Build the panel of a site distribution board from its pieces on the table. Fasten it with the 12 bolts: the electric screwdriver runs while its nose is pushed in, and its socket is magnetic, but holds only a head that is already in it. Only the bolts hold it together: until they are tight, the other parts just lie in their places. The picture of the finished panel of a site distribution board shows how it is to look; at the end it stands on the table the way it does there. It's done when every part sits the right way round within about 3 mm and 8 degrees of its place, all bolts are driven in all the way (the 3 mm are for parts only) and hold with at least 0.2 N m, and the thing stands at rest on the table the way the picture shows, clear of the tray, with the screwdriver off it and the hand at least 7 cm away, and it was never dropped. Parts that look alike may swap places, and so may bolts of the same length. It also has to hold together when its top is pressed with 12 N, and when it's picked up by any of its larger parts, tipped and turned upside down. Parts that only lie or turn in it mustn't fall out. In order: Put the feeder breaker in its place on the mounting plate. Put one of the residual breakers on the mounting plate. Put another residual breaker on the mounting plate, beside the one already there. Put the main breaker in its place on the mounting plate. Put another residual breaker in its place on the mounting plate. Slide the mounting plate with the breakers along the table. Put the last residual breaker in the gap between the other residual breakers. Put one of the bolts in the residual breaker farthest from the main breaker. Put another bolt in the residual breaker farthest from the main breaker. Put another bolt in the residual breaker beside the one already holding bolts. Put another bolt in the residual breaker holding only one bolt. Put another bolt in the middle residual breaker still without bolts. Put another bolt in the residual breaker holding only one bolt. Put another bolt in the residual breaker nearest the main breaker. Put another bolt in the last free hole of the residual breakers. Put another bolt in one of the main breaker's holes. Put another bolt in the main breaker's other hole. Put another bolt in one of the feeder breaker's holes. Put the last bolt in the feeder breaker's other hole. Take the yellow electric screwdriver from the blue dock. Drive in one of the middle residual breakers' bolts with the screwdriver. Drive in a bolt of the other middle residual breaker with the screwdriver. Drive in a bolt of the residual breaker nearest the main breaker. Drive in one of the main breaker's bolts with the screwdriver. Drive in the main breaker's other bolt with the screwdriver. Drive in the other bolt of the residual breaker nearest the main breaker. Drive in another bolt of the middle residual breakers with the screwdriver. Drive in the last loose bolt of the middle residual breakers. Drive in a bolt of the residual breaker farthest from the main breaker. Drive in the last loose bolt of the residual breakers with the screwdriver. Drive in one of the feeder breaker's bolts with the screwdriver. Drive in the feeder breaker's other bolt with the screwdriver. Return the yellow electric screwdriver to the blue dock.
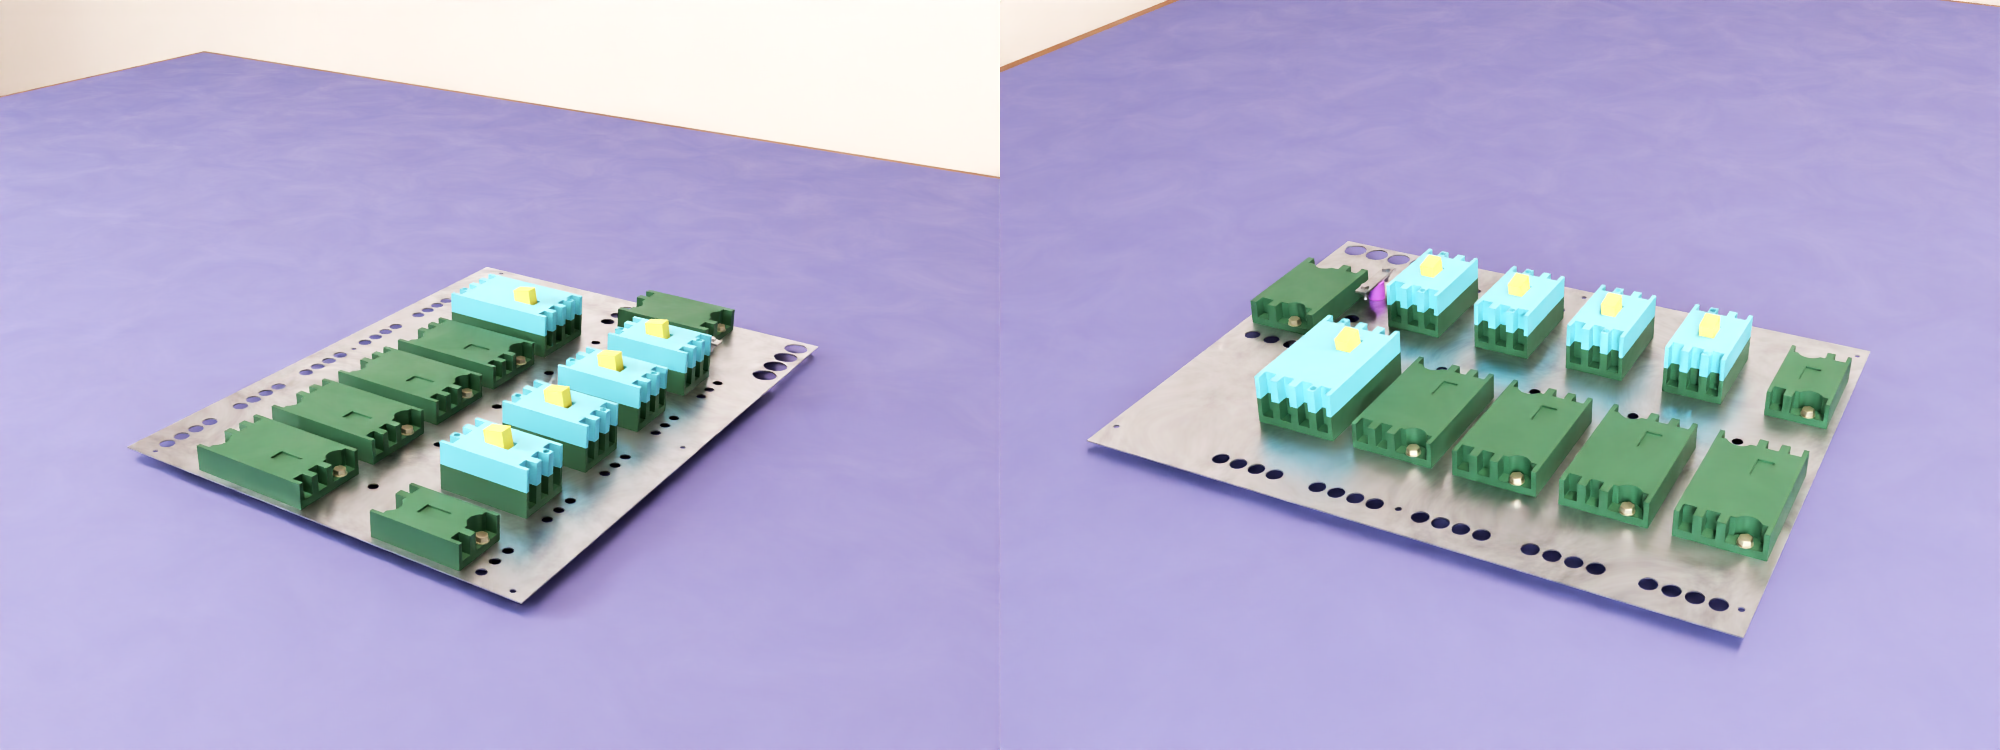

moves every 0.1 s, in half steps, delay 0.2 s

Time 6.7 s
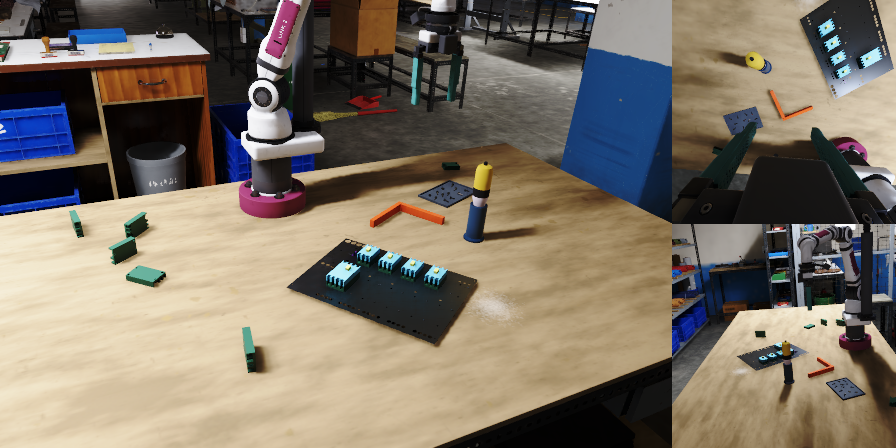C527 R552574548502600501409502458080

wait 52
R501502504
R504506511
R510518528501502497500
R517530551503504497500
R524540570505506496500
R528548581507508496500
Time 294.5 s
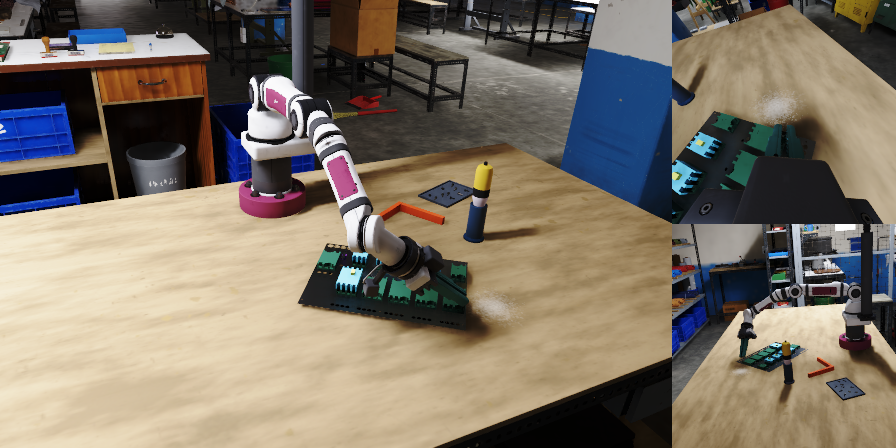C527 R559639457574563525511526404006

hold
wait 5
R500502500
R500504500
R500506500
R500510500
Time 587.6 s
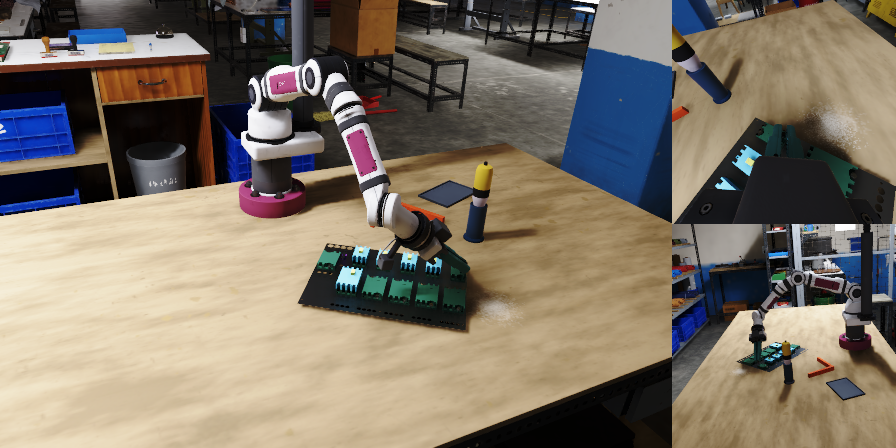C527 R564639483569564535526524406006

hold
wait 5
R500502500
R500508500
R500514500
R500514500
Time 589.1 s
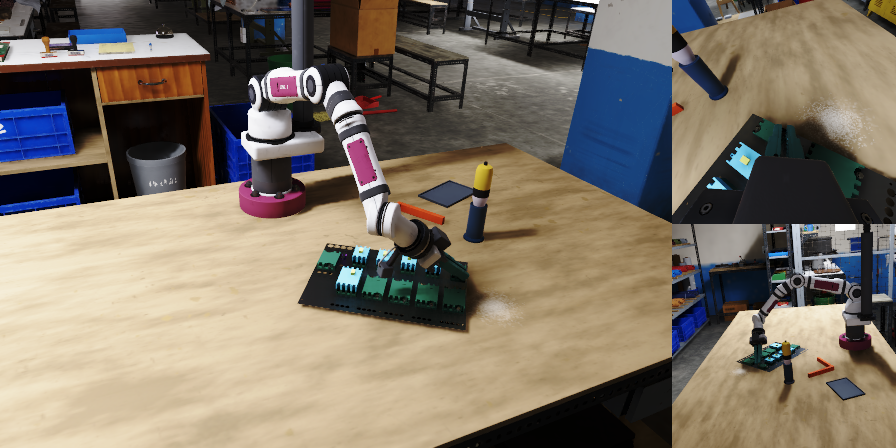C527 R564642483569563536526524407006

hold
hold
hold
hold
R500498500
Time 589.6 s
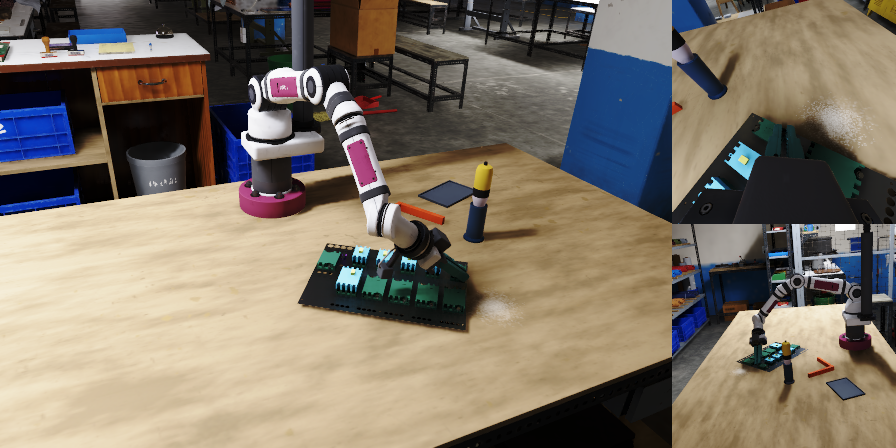C527 R564642483568564535526524406006

hold
hold
R500498500502500499514
R500500500502500499504
R500500500500500500500
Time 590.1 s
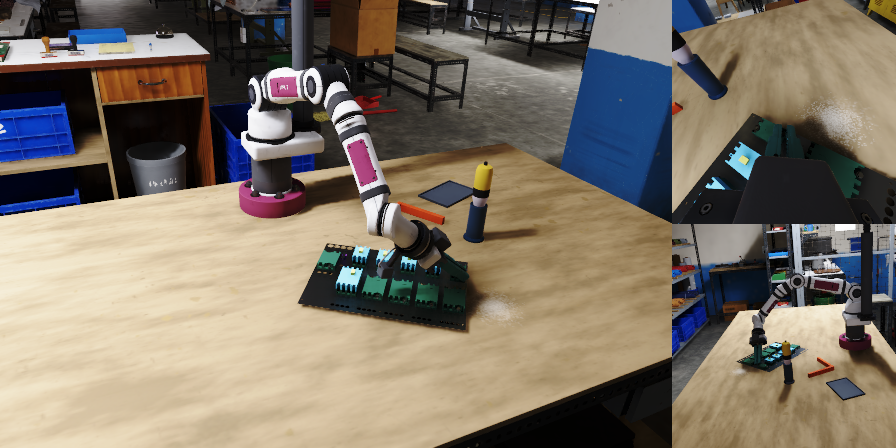C527 R564642483568564536526525407006

hold
hold
hold
hold
hold
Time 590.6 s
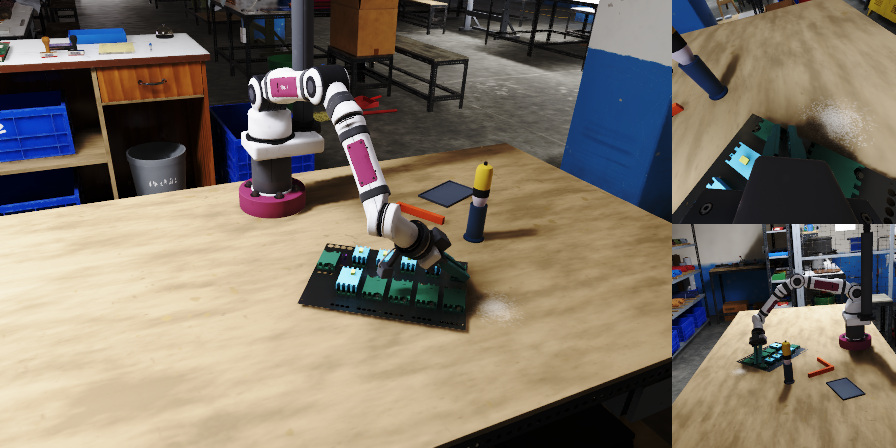C527 R564642483568563536526525407010

hold
hold
hold
hold
hold
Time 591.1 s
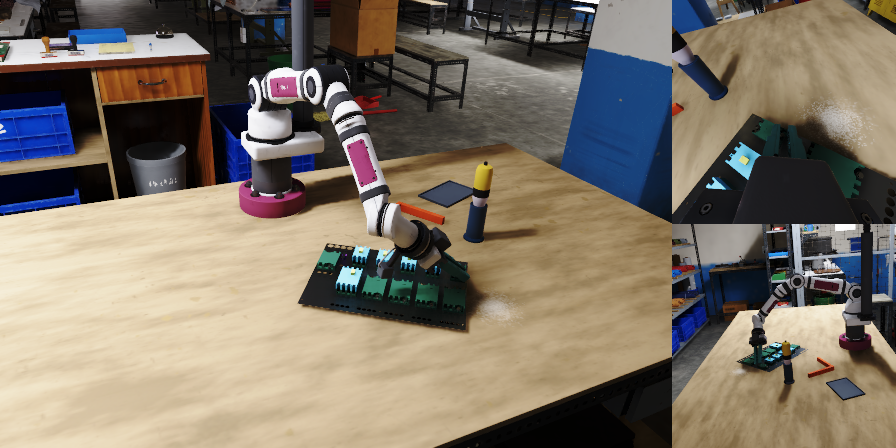C527 R564642483568563536526525407010

hold
hold
hold
hold
hold
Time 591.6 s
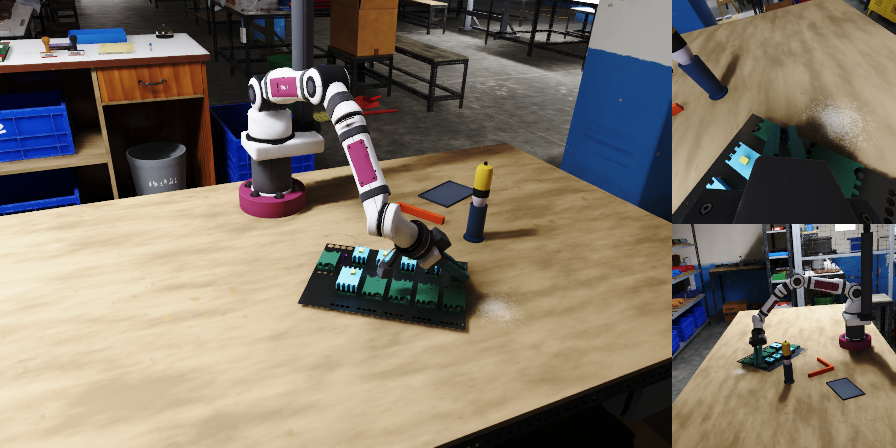C527 R564642483568563536526525407010

hold
hold
hold
hold
hold
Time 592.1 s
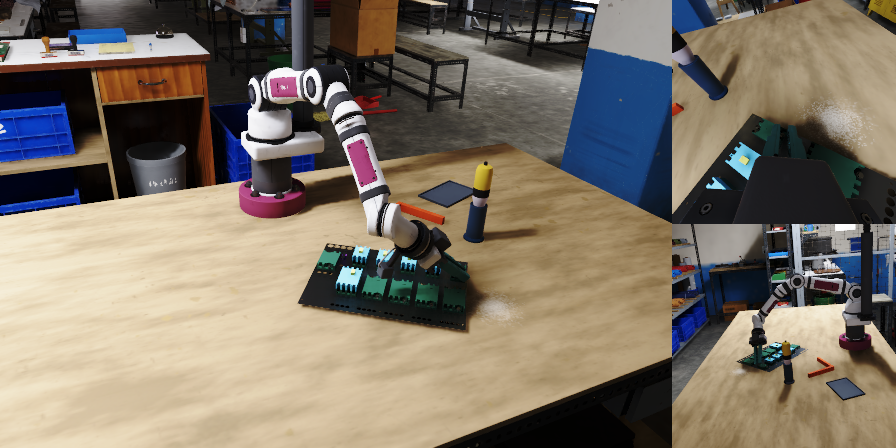C527 R564642483568563536526525407010

hold
hold
hold
hold
hold
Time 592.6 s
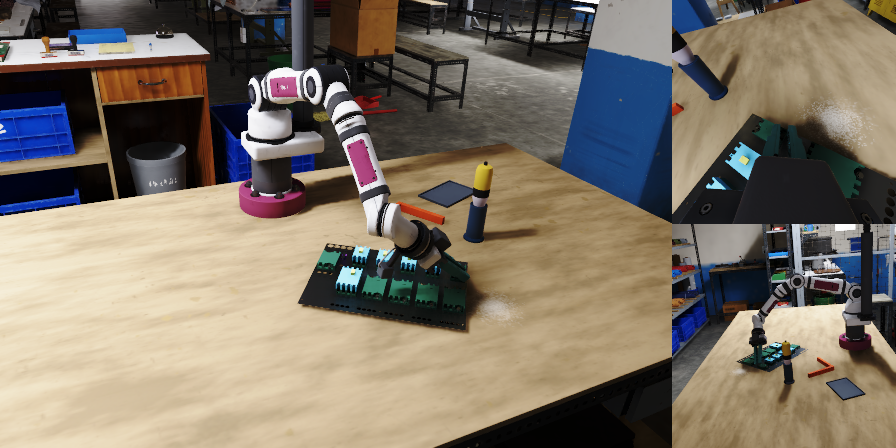C527 R564642483568563536526525407010

hold
hold
hold
hold
hold
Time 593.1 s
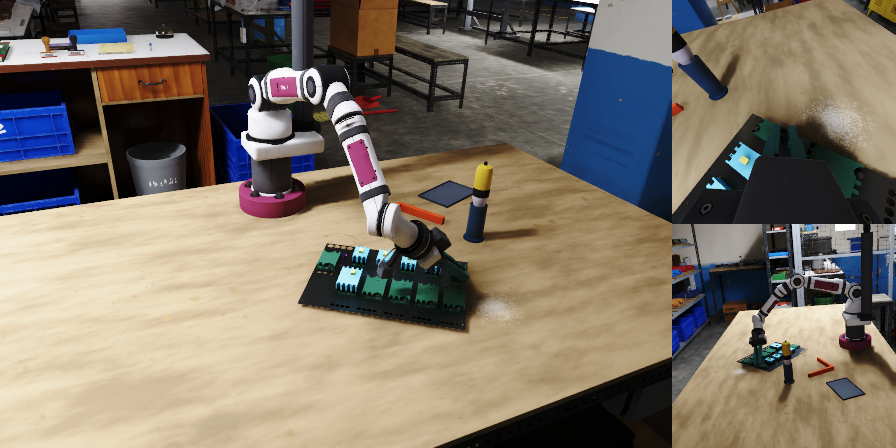C527 R564642483568563536526525407010

hold
hold
hold
R500496500
R501492502500500500540
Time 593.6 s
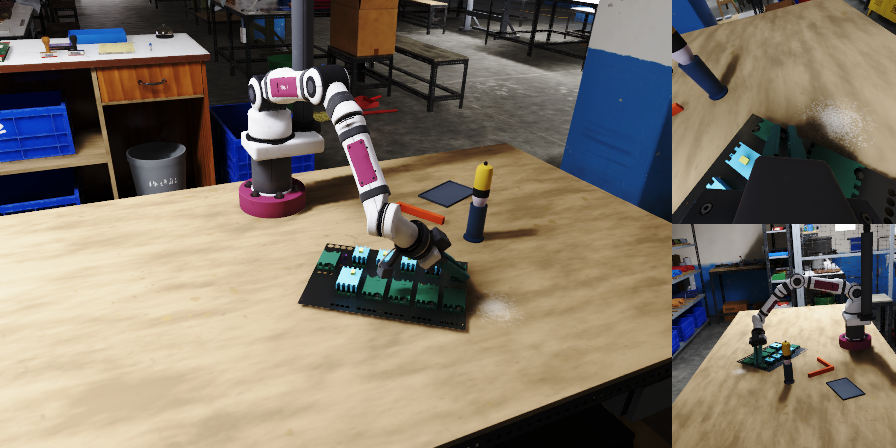C527 R564642483568563536526525407010

R497482510501500502540
R493470517500502506540
R487462536499502511540
R479460556501504516538
R471458571503506520500
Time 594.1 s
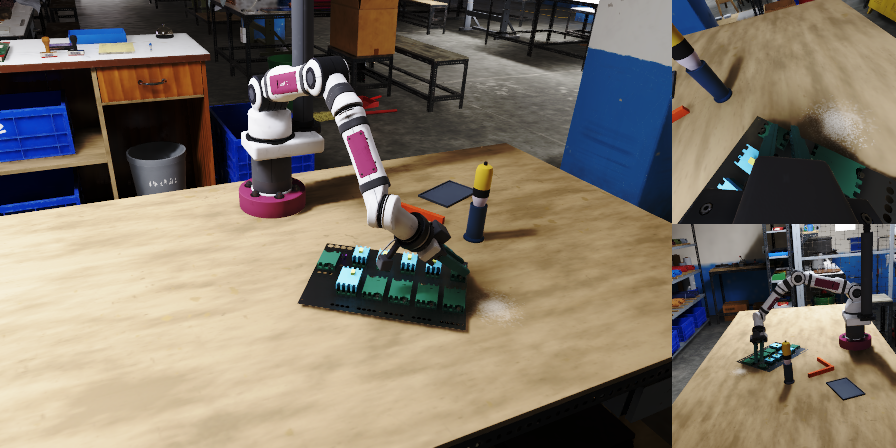C527 R563637486567566535524525406031

R468458580502506525500
R474454585499508528500
R480450585498510530500
R490446582496514533500
R501442578494516534500
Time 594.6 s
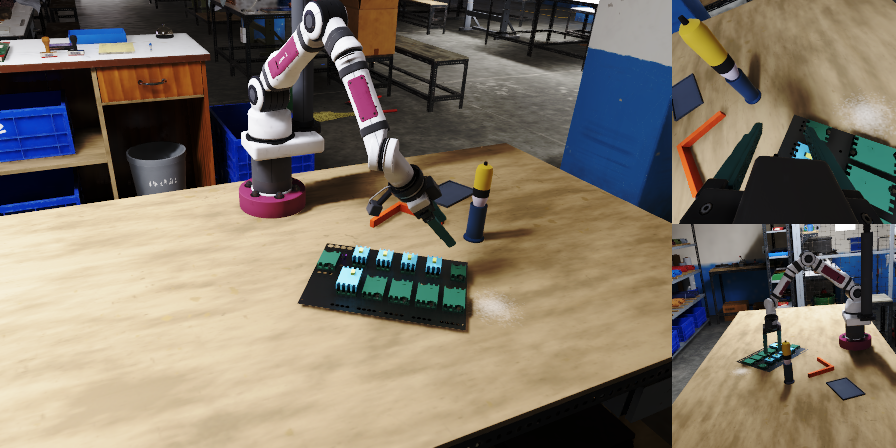C527 R556625506555579529510528404062

R512438574490518533500
R521436569487518532500
R536438562486520528500
R550440553485520524500
R556448542485518518500
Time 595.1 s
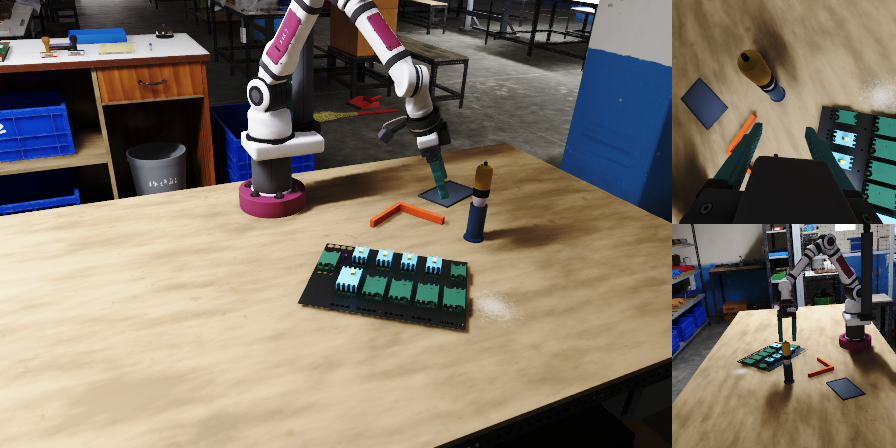C527 R559609526533594512487518403062

R555458532486516513500
R543472521490512508500
R528486514494506502500
R513494508498502501500
hold
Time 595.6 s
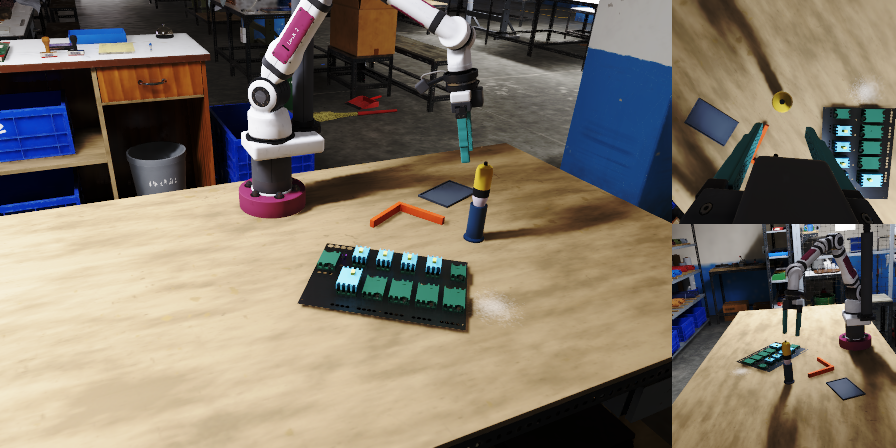C527 R572598535520598496470502405062

hold
hold
hold
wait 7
R504504499
R508510497
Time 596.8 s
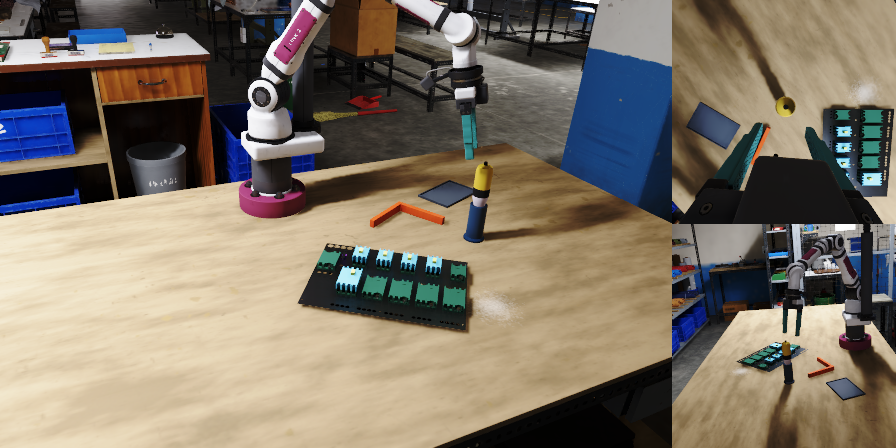C527 R573598535520598496470502405062

R515524495
R525536492
R530544490
R530550490
R525550492
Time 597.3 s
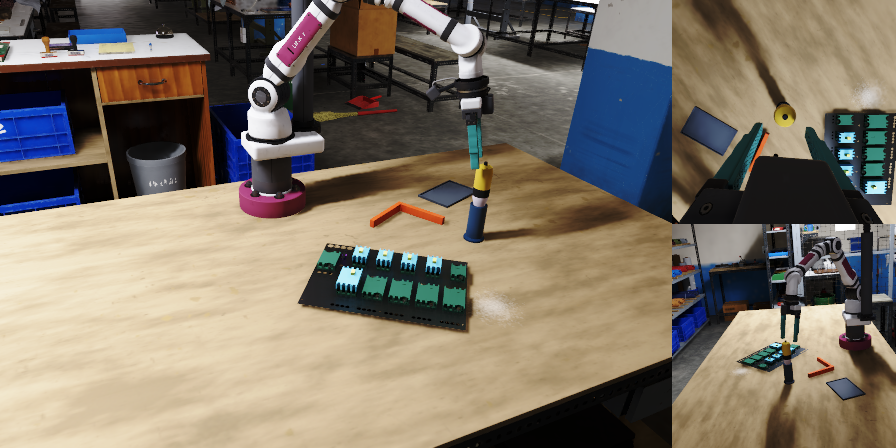C527 R578605534520598496470502405062

R517546494
R509540497
R504538499
R500534500
R500528500
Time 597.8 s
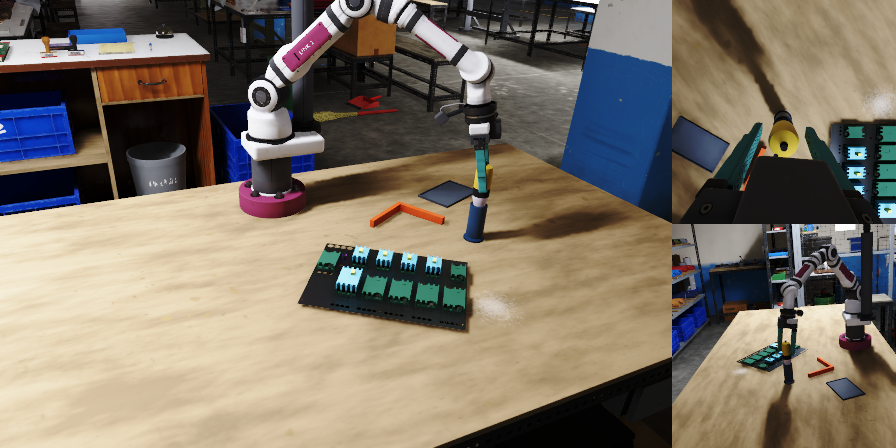C527 R582617532520598496470502405062

R500520500
R500512500
hold
hold
hold
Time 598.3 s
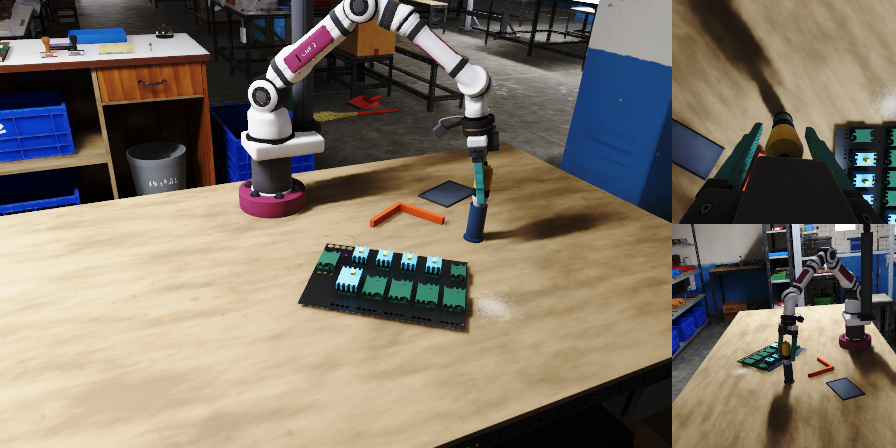C527 R582622532520598496470502405062

hold
R500500500500500500460
R500500500500500500460
R500500500500500500460
R500500500500500500460
R500500500500500500460
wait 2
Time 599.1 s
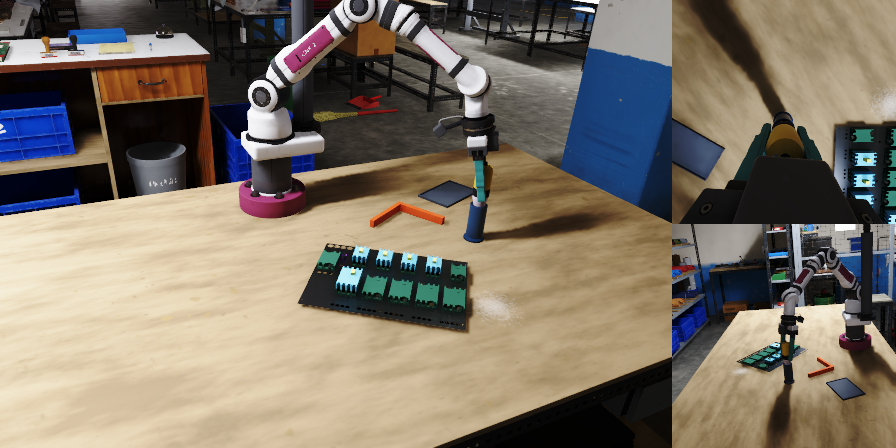C527 R582622532520598496470502405037

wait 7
R500496500
R502490499
R502476499
R500460500
R500444500
R500432500
R497430497
R495434491
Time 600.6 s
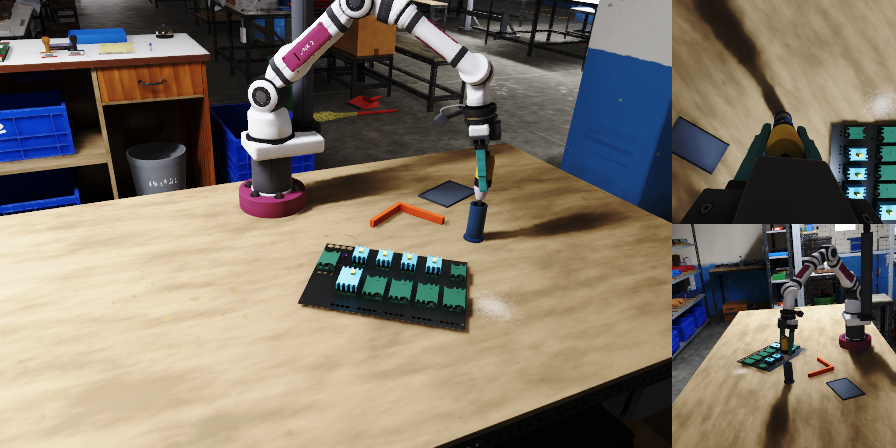C527 R582610532520598496470502405037

R486444477
R471462457500502500500
R461476439
R451492424499504503500
R444502415499504503500
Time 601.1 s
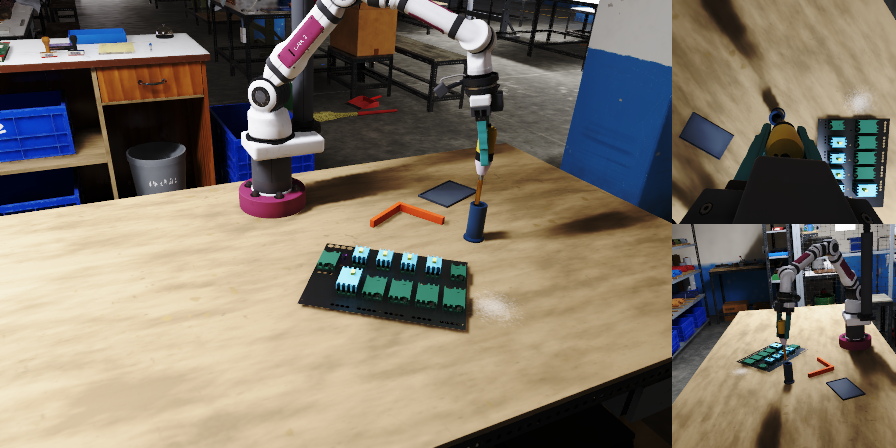C527 R578598526521598496470503405037

R443510414501504502500
R443516414500504500500
R443520414498506501500
R444524415
R447528417498504501500
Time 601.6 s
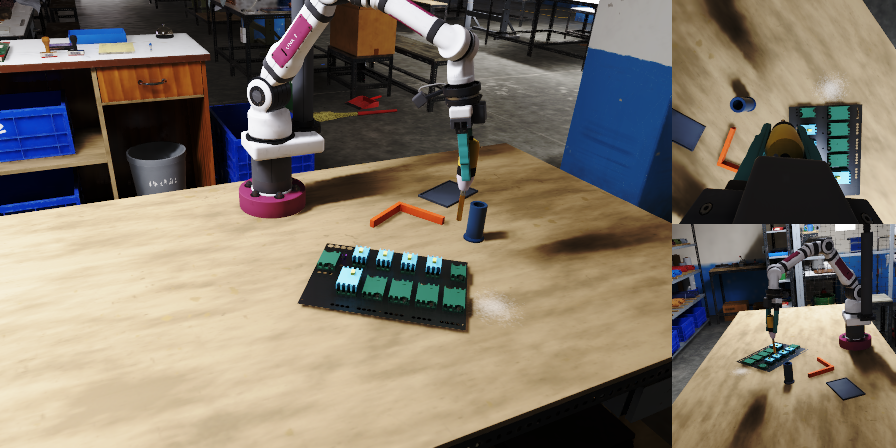C527 R562601500520598496466503406037

R447532419498504501500
R448538422498504501500
R456538433498504501500
R468534450
R481524468
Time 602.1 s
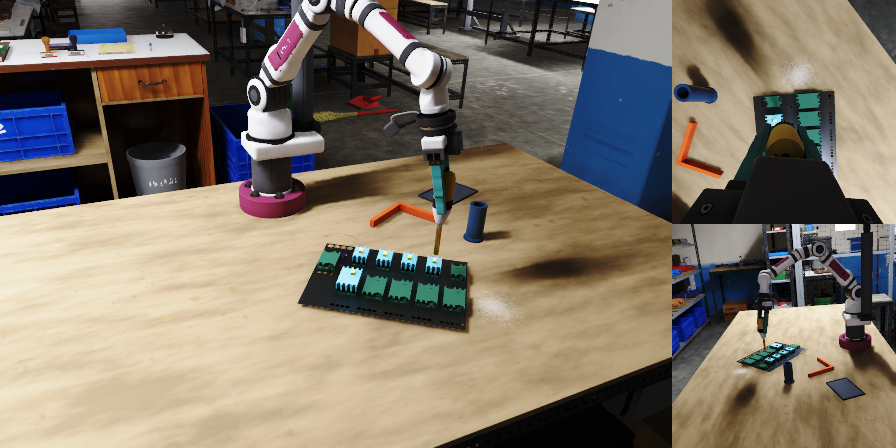C527 R549610481520598495463503407037

R491514486
R496506495
hold
hold
hold
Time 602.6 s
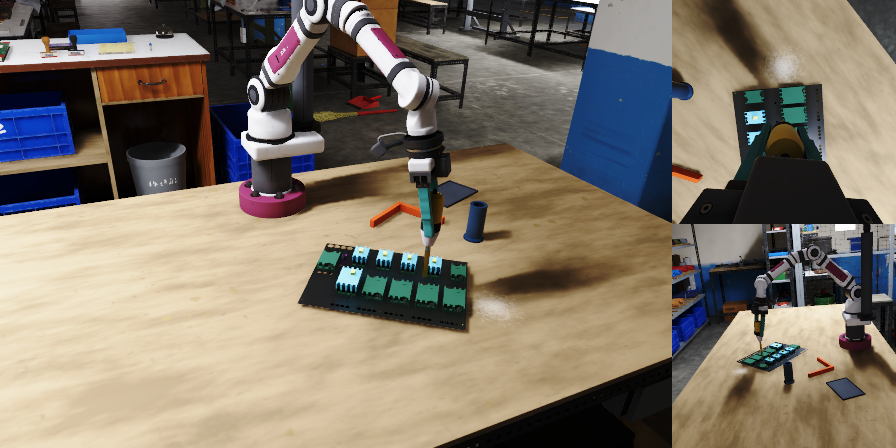C527 R545614475519598494462502407037

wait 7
R501500502
R501506502
R501508502
R501508502
R500508500
R500510500
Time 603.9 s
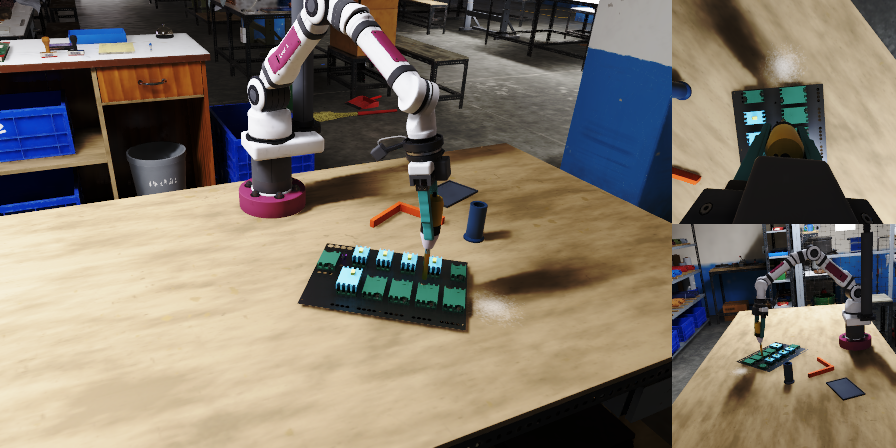C527 R546617476519598494462502407037

R500510500
R500508500
R500508500
R500508500
R499508503
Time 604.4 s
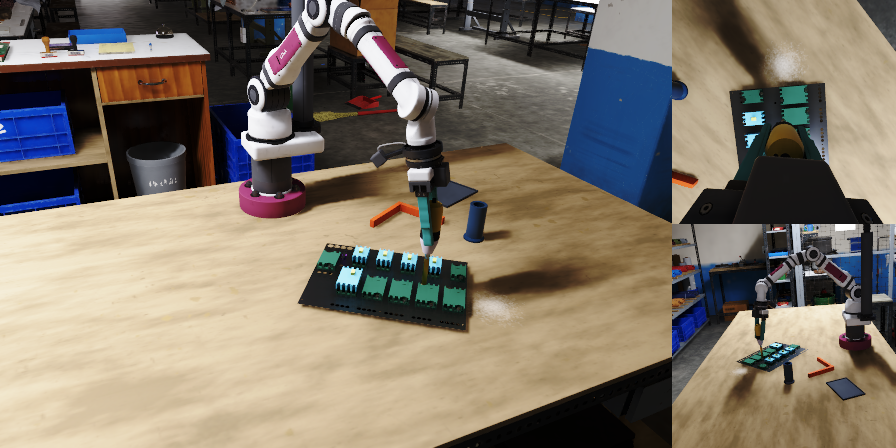C527 R546619476520598494462502407037

hold
R498506501
R498508501
hold
hold
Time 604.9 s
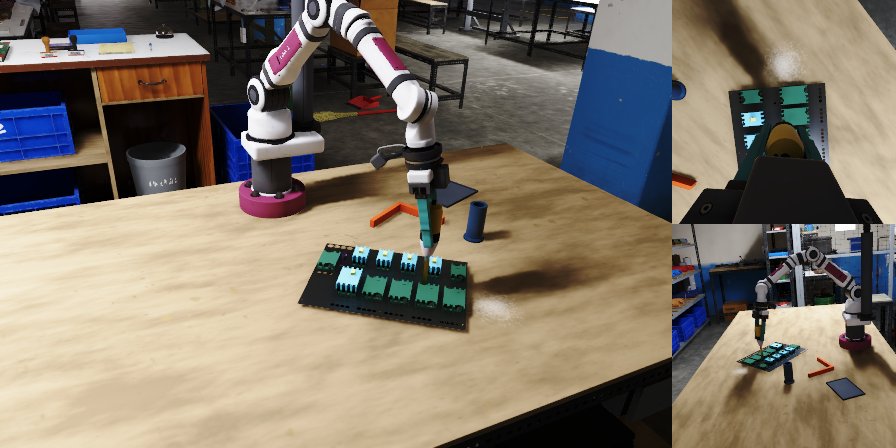C527 R546620476520598494462502407037

R501506502
R501508502
hold
R500506500
R500508500
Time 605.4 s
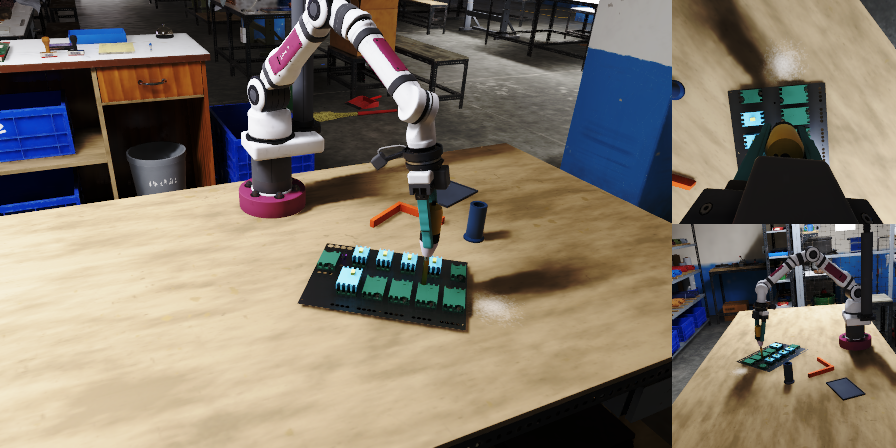C527 R546620476519598493462501407037

hold
hold
hold
hold
hold
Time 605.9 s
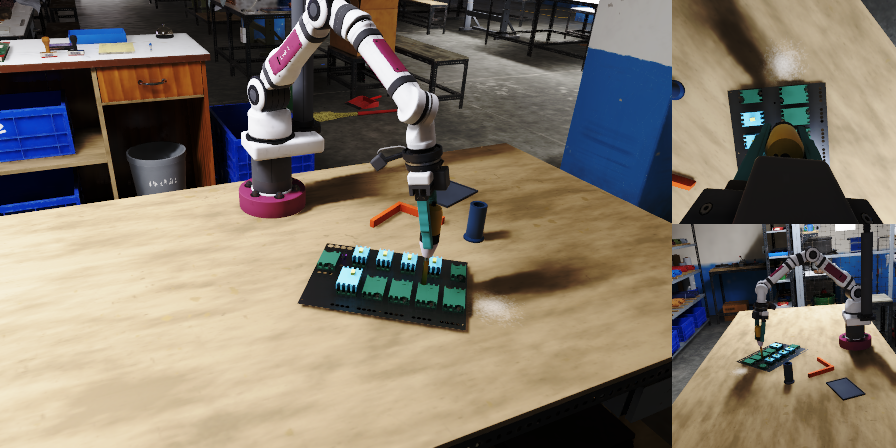C527 R546620476519598494462502407037

hold
hold
R500508500
hold
hold
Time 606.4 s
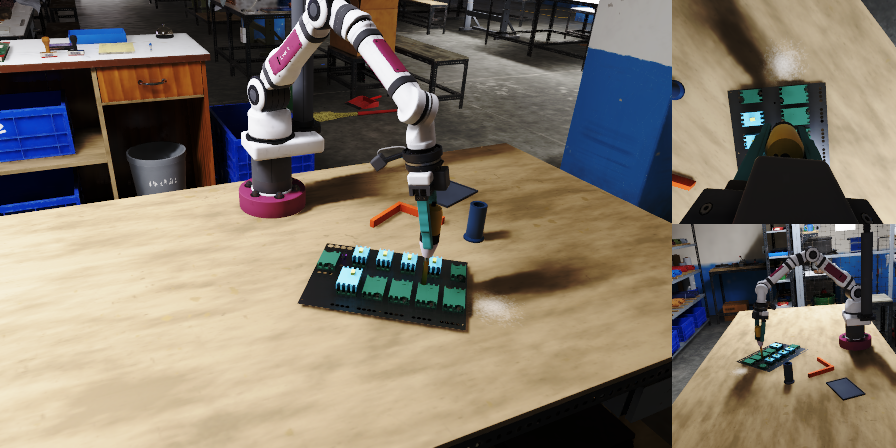C527 R546621476519598494462502407037

hold
hold
hold
hold
R500508500
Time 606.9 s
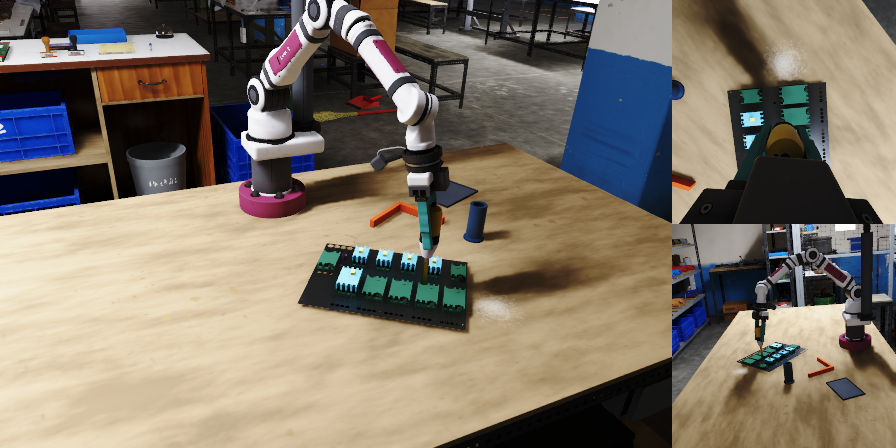C527 R546621476519598494462502407037

hold
hold
R501506502
hold
hold
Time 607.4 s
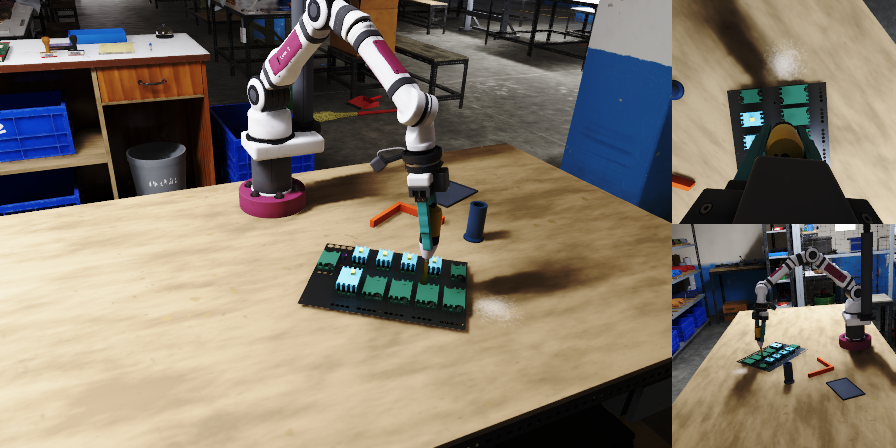C527 R546621476519598494462501408037

R500508500
hold
hold
hold
hold
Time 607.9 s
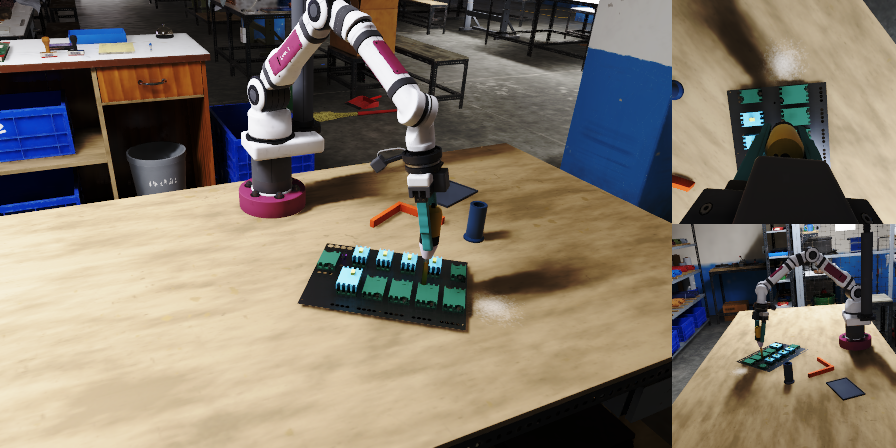C527 R546621476519598494462502407037

hold
hold
hold
hold
hold
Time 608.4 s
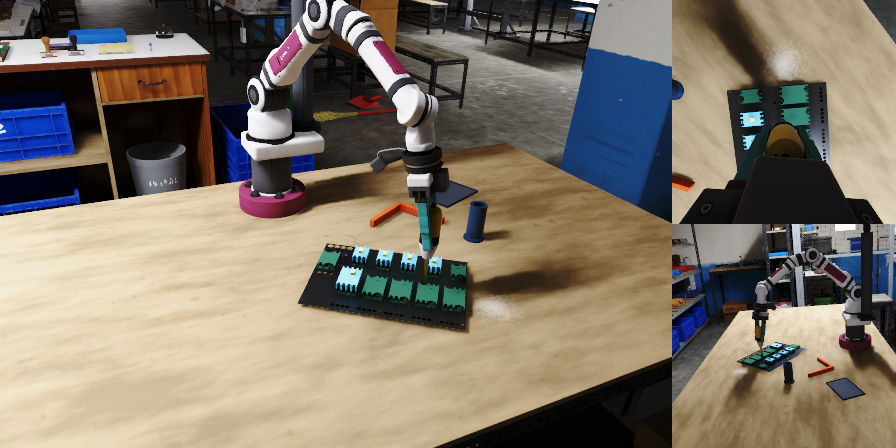C527 R546621476519598494463502407037

hold
hold
R500498500502498499500
R501458502502486499500
R499424503500474500500
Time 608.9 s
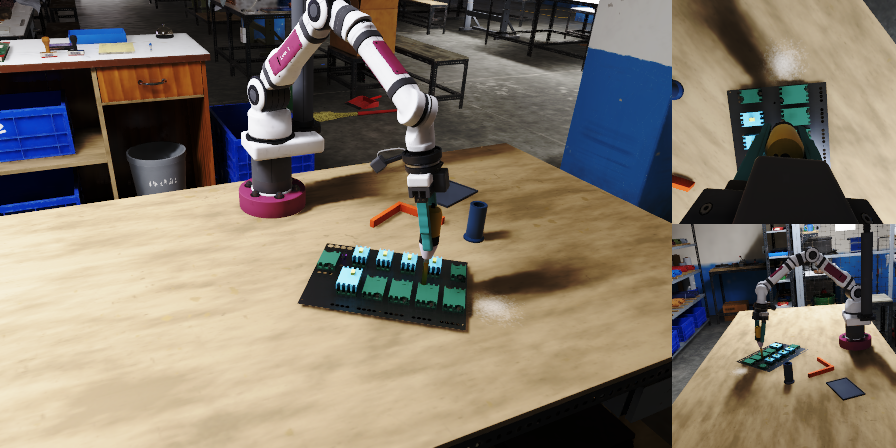C527 R546620476519598495464502407037

R492438503
R482478504500498500500
R465502508500508500500
R451508510500514500500
R453512510500516500500
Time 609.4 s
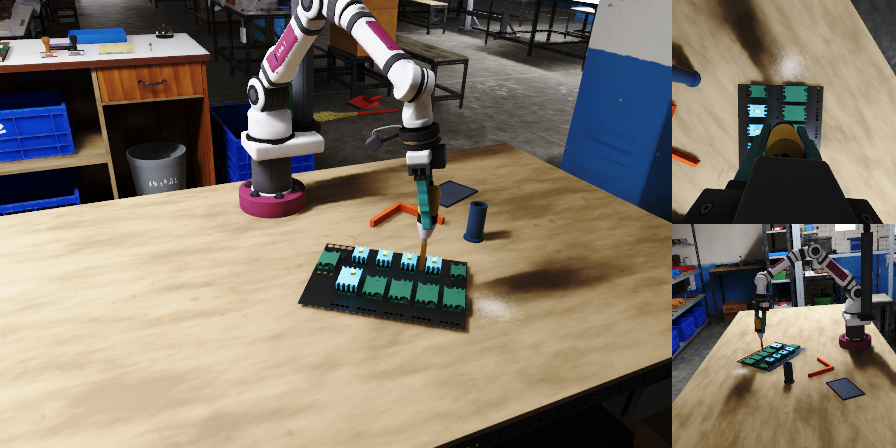C527 R541611477520598496471502404037

R462512506501512502500
R478510503501508502500
R492506501
R498502501
hold
